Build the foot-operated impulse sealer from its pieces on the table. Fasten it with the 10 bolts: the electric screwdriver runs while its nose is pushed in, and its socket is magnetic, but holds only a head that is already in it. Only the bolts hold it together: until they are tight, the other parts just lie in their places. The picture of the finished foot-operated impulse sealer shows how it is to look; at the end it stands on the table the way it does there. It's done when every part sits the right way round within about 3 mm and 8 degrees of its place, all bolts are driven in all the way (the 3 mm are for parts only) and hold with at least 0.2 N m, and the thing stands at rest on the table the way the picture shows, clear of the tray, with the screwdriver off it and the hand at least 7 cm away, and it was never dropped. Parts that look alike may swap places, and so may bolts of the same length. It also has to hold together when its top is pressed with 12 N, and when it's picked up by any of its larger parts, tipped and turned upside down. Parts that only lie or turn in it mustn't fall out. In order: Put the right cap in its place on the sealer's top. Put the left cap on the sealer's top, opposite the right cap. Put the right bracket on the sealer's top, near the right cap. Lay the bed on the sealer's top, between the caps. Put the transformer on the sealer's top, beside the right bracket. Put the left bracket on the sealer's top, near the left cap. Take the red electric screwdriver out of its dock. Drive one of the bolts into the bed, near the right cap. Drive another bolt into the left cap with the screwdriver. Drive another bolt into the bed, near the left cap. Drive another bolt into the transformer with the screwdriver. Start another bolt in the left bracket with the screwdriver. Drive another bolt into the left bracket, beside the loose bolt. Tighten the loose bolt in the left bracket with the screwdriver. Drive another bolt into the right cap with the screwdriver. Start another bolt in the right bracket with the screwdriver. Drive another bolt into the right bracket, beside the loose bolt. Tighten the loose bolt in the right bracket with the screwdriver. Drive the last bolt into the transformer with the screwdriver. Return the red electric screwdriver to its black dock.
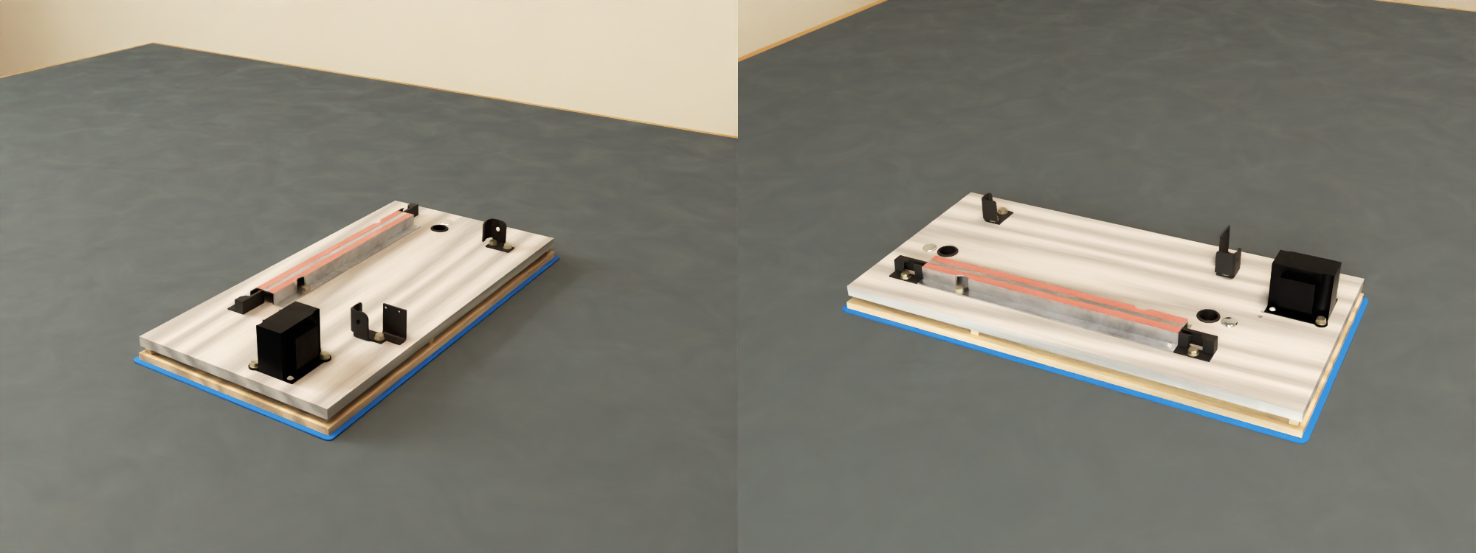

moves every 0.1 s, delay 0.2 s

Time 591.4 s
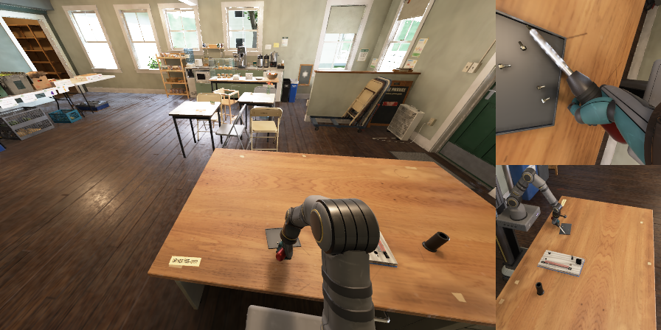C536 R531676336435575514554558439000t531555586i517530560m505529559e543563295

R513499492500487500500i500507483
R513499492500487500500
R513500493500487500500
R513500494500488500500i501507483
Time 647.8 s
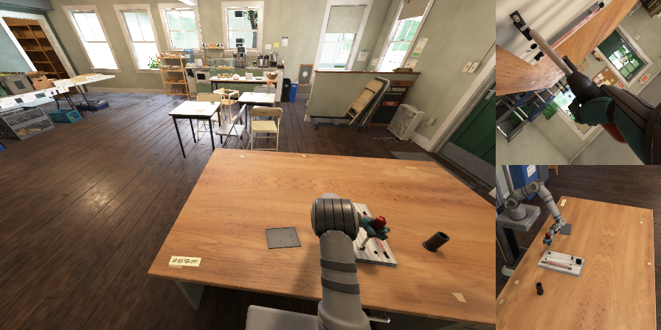C536 R629639331555504416583507555000t531555585i517530560m504529559e550578309

hold
hold
Rm500510487
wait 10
Rm501511487
hold
hold
hold
hold
Rm500510487
hold
R501501498m499510487
R502503497i500507483
R503505496
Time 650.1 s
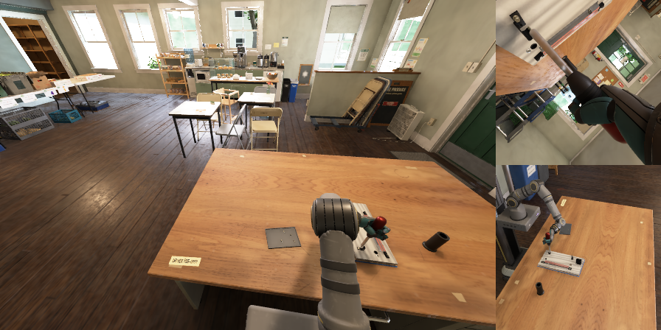C536 R629639331555504416583507555000t531555585i517530560m505529559e550578309

R503505497
R503505497
R502504498i501507483
R501503499
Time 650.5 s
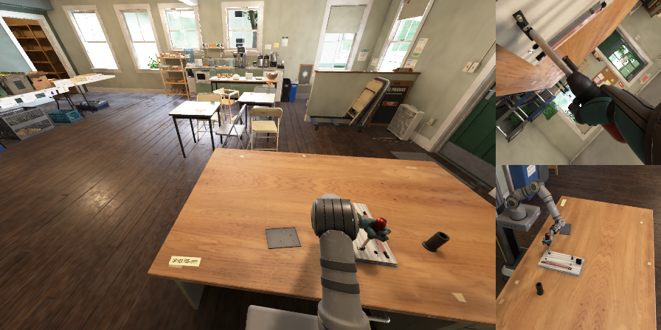C536 R630640330555504416583507555000t530555585i516530560m504529559e551579310

R501502500
R500502500
hold
R500501500
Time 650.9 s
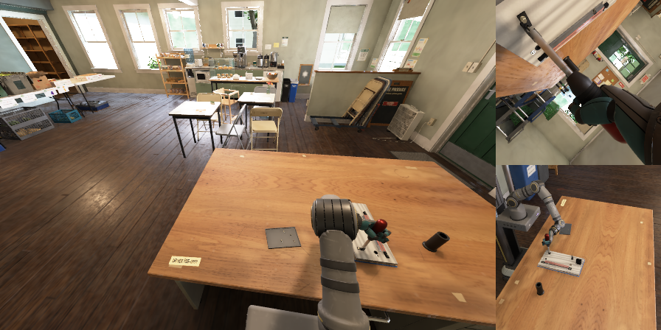C536 R630642330555504416583507555000t530555585i516530560m504529559e551579310

hold
hold
R500500500
hold
Ri502507483
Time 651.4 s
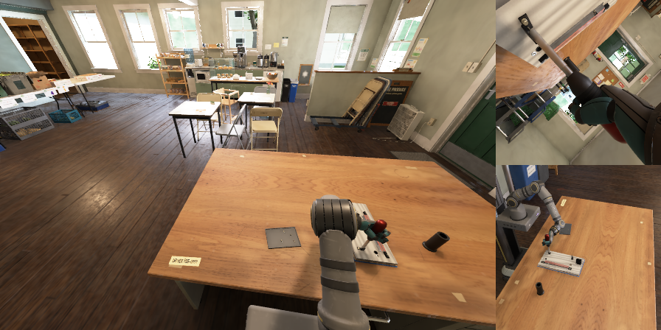C536 R630642330555504416583507555000t530555585i516530560m504529559e551580310

R501500500
R501501500
hold
hold
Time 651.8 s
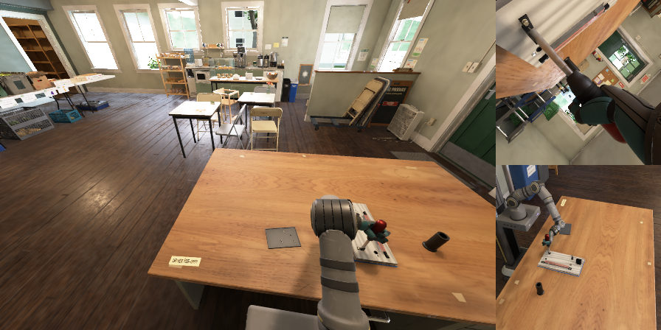C536 R630642330555504416583507555000t531555585i517530560m504529559e551580310

hold
R500500499
R500501500m501511487
hold
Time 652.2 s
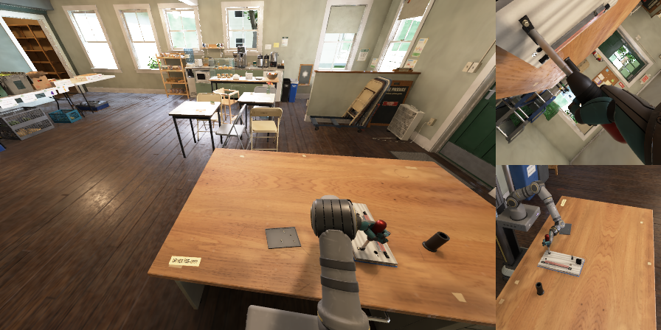C536 R631643330555504416583507555000t531555585i517530560m504529559e551580310

hold
Ri501507483
R501500500
R501500500501500500500m499510487
hold
R500501500
hold
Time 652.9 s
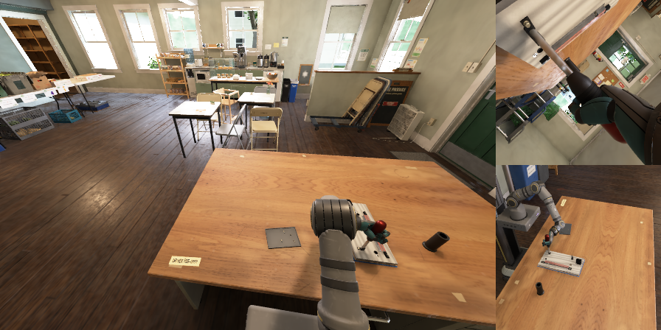C536 R631643330555505416583507555000t531555585i517530560m505529559e551580311

hold
R500499500
hold
hold
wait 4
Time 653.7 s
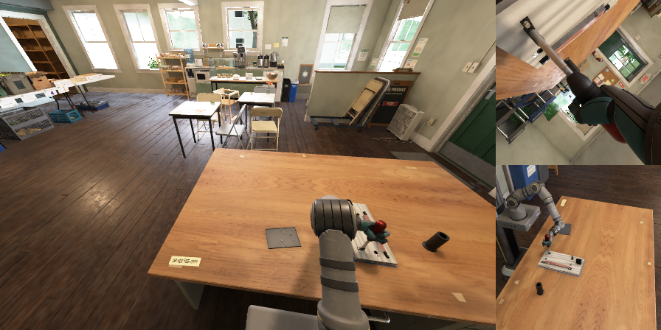C536 R630643330555505416583507555000t531555585i517530560m505529559e551580310

hold
hold
hold
Rm501511487
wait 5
Rm499510487
R501500500
R501501500
R501503500
R500505500
R500506500
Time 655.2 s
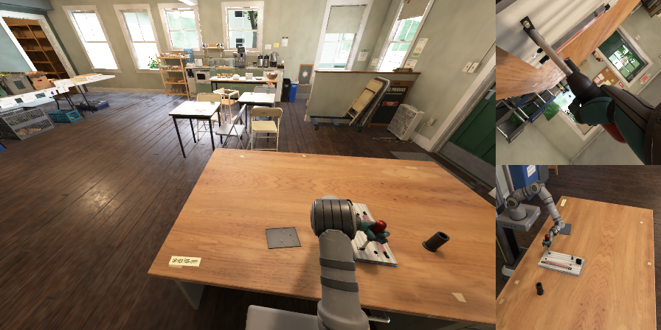C536 R631643330555505416583507555000t531555585i517530560m504529559e551580311

R500507500i501507484
R500506500
R500506501
hold
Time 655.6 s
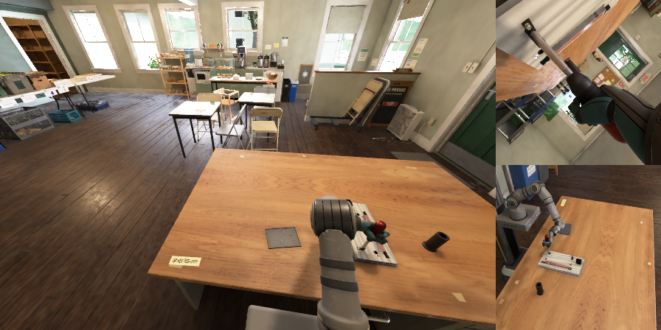C536 R631644330555505416583507555000t530555585i516530560m504529559e551581311

R500505501
hold
R500505500m501511487
hold
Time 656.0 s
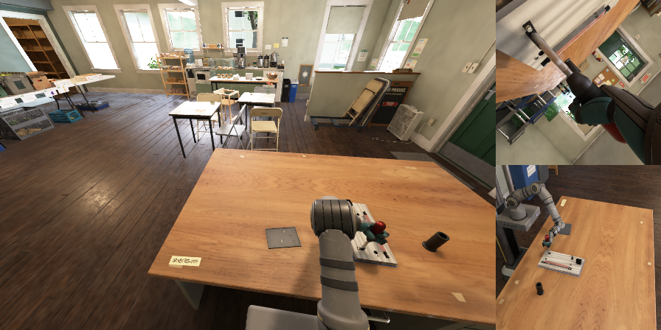C536 R631645330555506416583507555000t530555585i516530560m504529559e551581311

R500506501
hold
hold
hold
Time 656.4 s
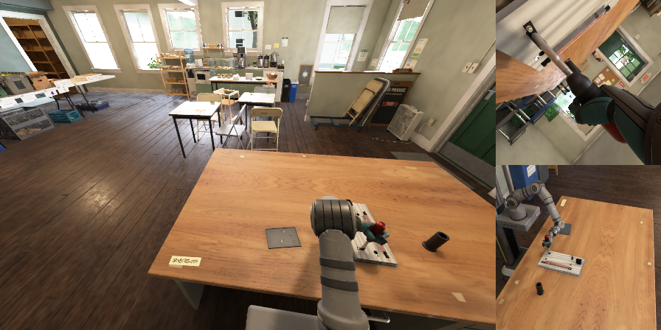C536 R631645330555506416583507555000t530555585i516530560m505529559e551581311

hold
hold
hold
hold
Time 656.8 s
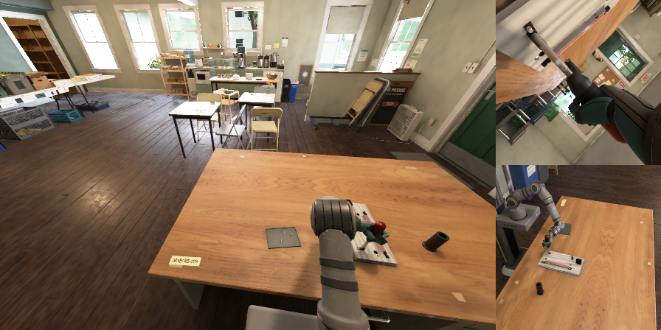C536 R631645330555507417583507555000t530555585i516530560m505529559e552581311

hold
hold
hold
hold
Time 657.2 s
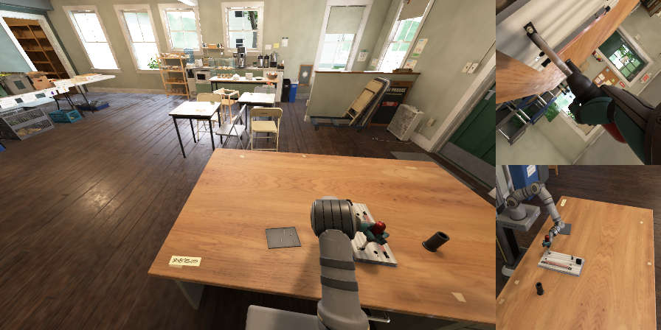C536 R631645330555507416583507555000t530555585i516530560m505529559e552581311

hold
hold
hold
hold
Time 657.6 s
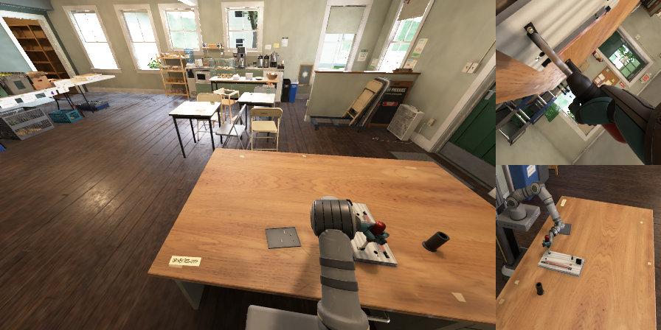C536 R631645330555506416583507555000t530555585i516530560m505529559e551581311

Ri502507483
hold
hold
Rm500510487
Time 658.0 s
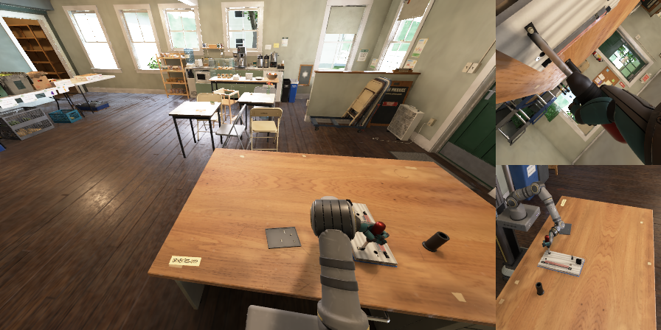C536 R631645330555506416583507555000t530555585i517530560m505529559e551581311

hold
hold
hold
hold
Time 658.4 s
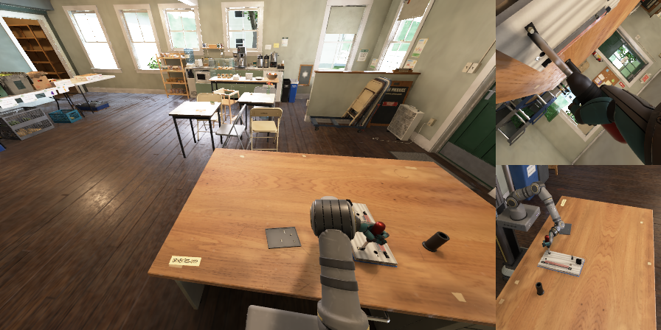C536 R631645330555506417583507555000t530555585i517530560m505529559e551581311

hold
hold
hold
R500503501
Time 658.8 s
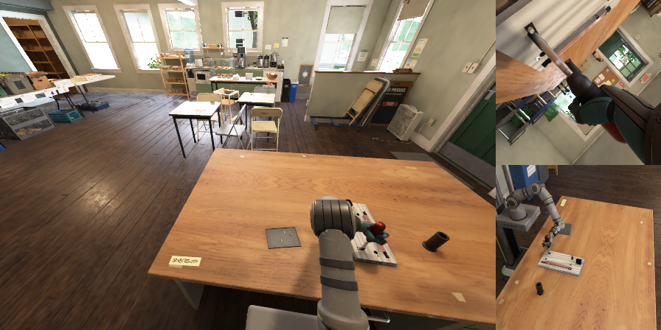C536 R631645330555506416583507555000t530555585i517530560m505529559e551581311

R500500501
R500496501
R500490501
R500486501
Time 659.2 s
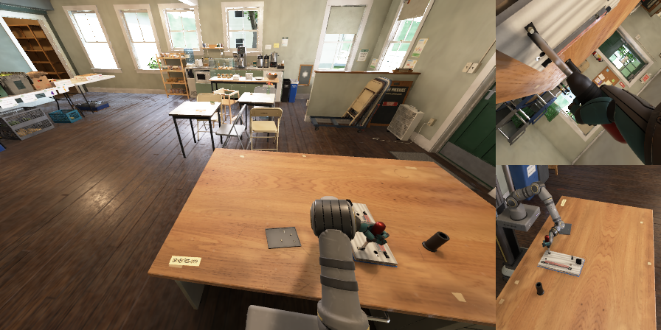C536 R631645330555506416583507555000t530555585i517530560m505529559e551581311

R500485501
R500485500
Ri501507483m499510487
hold
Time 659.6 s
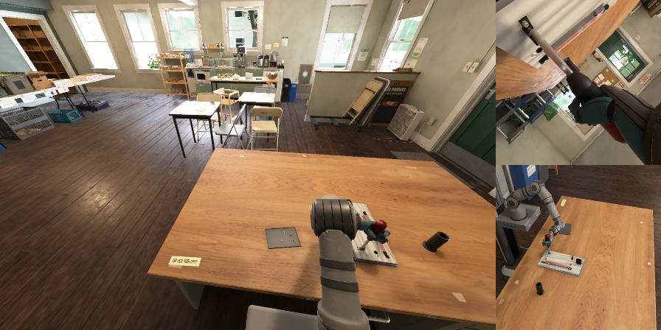C536 R630641330555505416583507555000t531555585i517530560m505529560e550579310

hold
hold
R501499500
hold
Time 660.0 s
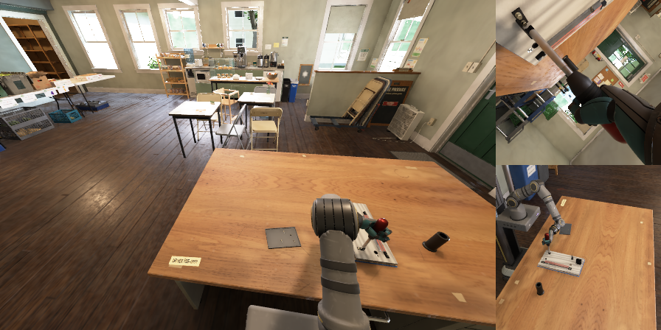C536 R631640330555505416583507555000t531555585i517530560m504529560e550578309

hold
Rt497509495
Rm500510486
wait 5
Rt498509494
hold
Rm501510487
hold
hold
hold
hold
Rm500510487
hold
hold
Ri501507483m499510487
hold
hold
hold
Rt498509493
hold
hold
hold
hold
Rt498508495
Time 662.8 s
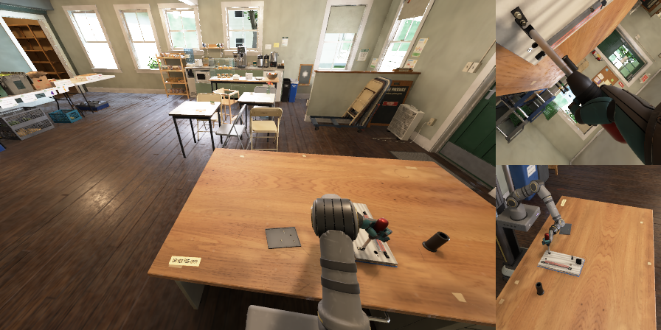C536 R631640330555505416583507555000t531555585i516530560m504529559e551578309

hold
hold
Rm500510487
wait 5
R500498500
R499496500
R496495500
R492495500
R490499501
R491504501m501510487
R493509501
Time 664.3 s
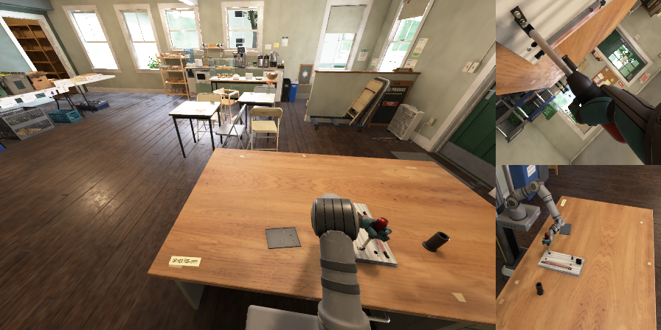C536 R629639330555505416583507555000t531555585i516530560m504529559e550577309

R496510500
R498508500
hold
Rm500510487
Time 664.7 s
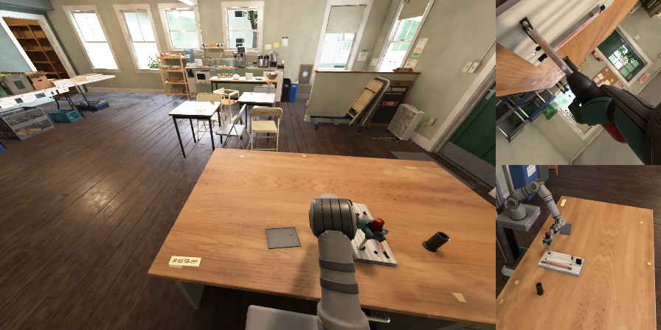C536 R627641330555505416583507555000t531555585i517530560m505529559e549579310

hold
Rm499510487
hold
hold
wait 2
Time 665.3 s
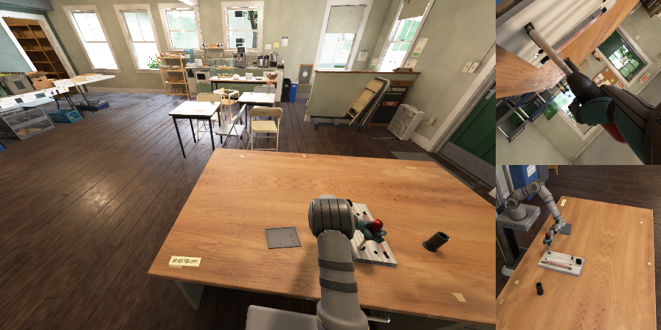C536 R627642330555505416583507555000t530555585i517530560m504529559e549579310

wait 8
Rt497509495
R501501501
R501502501
R501503501
R500503500
R500504500
R500504500
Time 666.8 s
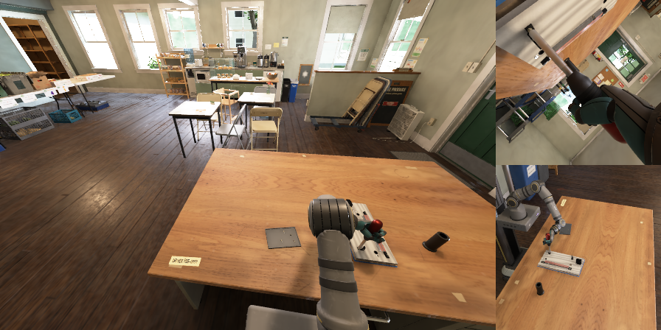C536 R627643331555505416583507555000t530555586i516530560m504529559e549580310

R500505500m501510487
R500504500t498509494
R500505500
R500506500
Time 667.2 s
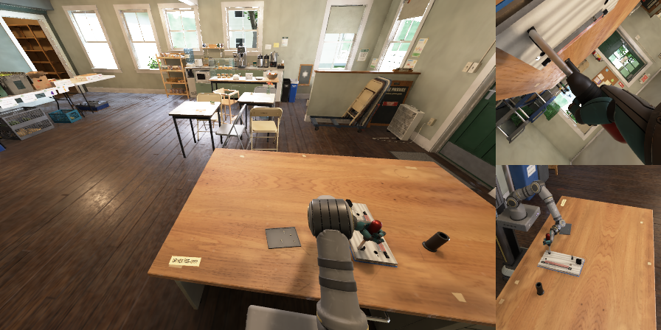C536 R627644330555505416583507555000t530555586i516530560m505529559e549580311

hold
R500506500
hold
Rm500511487
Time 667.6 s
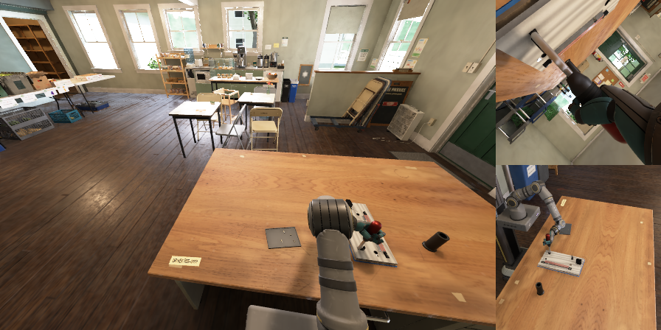C536 R627645331555506416583507555000t530555586i516530560m505529559e550581311

R500505501
hold
R500505501
hold
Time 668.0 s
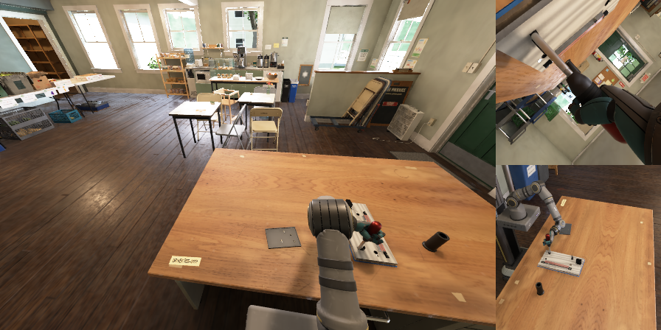C536 R627645331555506416583507555000t530555586i516530560m505529559e550581311

hold
hold
hold
hold
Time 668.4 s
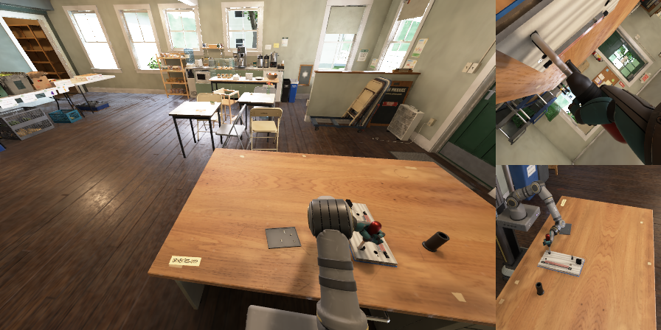C536 R627645331555506416583507555000t530555586i516530560m505529559e550581311

Rm500511487
hold
hold
hold
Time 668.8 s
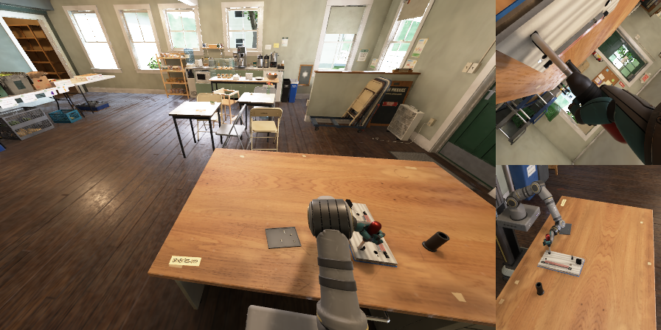C536 R627645331555506417583507555000t530555586i516530560m505529560e550581311

R500504501
hold
hold
Rt499509493
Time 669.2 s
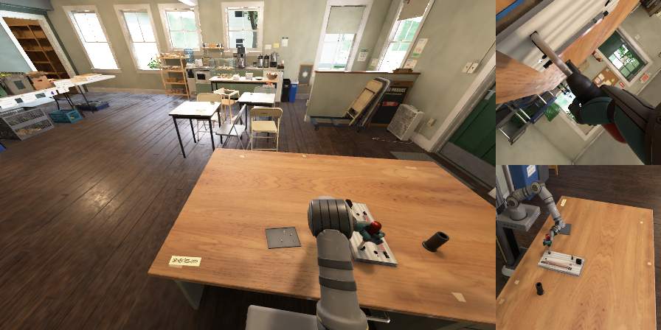C536 R627645331555506416583506555000t530555586i516530560m505529559e550581311

hold
Rm500510487
R500503501
R500501501
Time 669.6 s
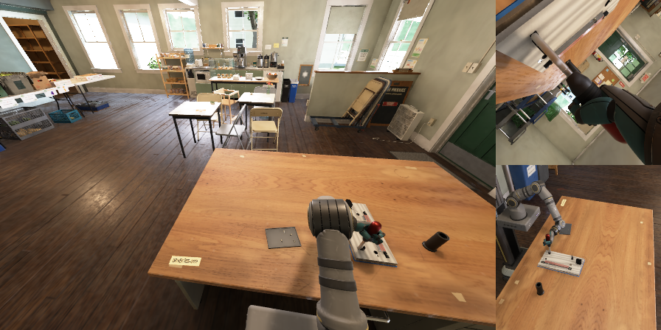C536 R627645331555506416583507555000t531555585i516530560m505529559e550581311

R500497501
R500491501
R500486501t498508495
R500485501
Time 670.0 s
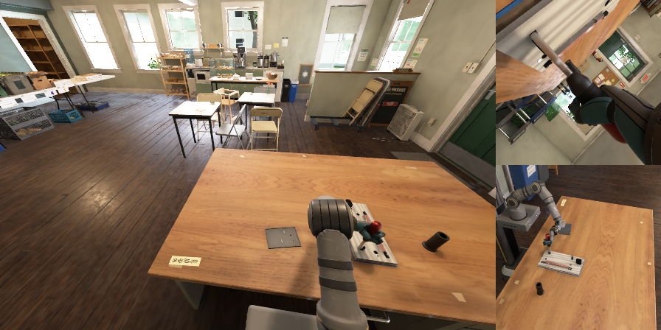C536 R627644331555506416583507555000t531555585i516530560m505529559e550580311

R500484500
hold
hold
hold
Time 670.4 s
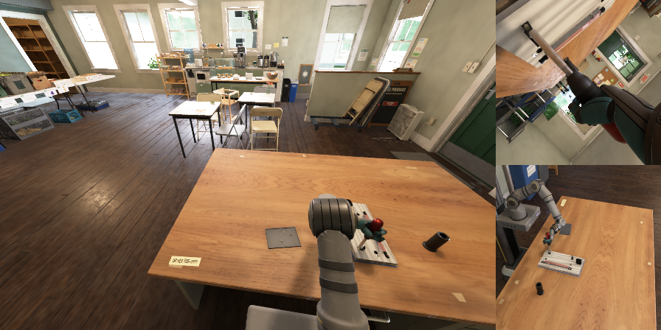C536 R627640330555505416583507555000t531555585i517530560m505529560e549578309

hold
hold
Rt497509495
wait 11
Rm499510486
hold
hold
Rm500510486
hold
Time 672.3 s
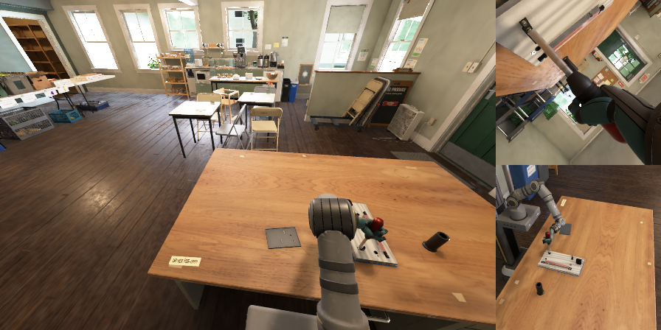C536 R627640330555505416583507555000t530555585i516530560m505529559e549578309

hold
hold
hold
Rt498509493
hold
hold
hold
hold
hold
Rt498508495m501510487
hold
hold
hold
hold
hold
Rm500510487
hold
Rm499510487
hold
hold
hold
hold
hold
hold
hold
hold
hold
hold
hold
hold
Rm500510487
hold
hold
hold
hold
hold
hold
hold
hold
hold
hold
hold
Rm501510487
hold
hold
hold
hold
Rm500510487
hold
hold
Rm499510487
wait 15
Rm500511487
hold
hold
hold
hold
hold
hold
hold
hold
hold
R500497500m501510487
R500491501
R497485503499498501500
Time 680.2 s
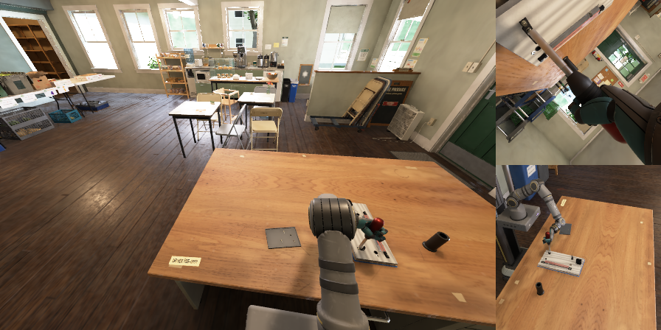C536 R627640330555505416583507555000t530555585i517530560m505529559e549578309

R488480509496495502500
R476480515491491503500
R461485524486486504500m500510487
R449493531481482505500
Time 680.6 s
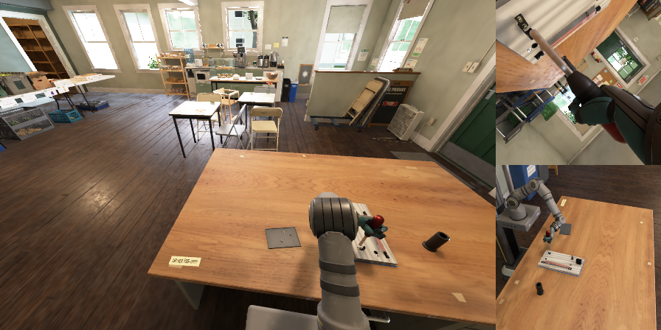C536 R625635332558503418581510558000t530555585i517530560m505529560e547575307

R442500535478479506500m499510487
R438504537477478506500
R437507537477478506500
R437509536477478506500
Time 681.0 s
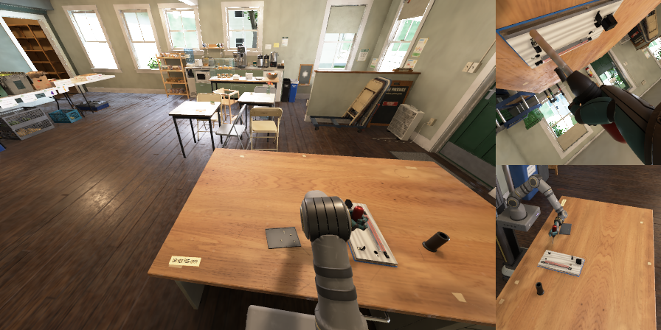C536 R609634342573491432568527568000t530555585i517530560m505529559e540572305

R437511536476478507500
R438512536476478507500
R438514536476478507500
R439515536477478506500
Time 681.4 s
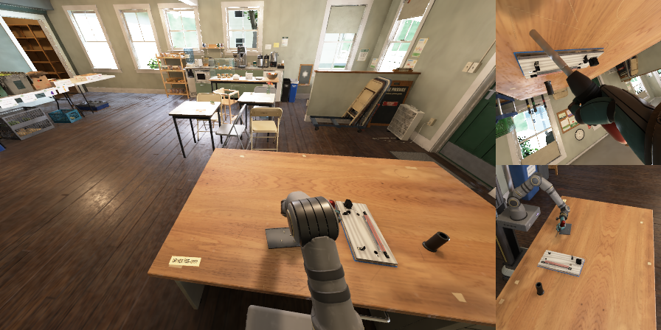C536 R591636354587482454549548572000t530555585i517530560m504529559e534573304

R440516536477478506500
R441517536477478507500
R441518536477478507500e491512506
R441520535477478507500
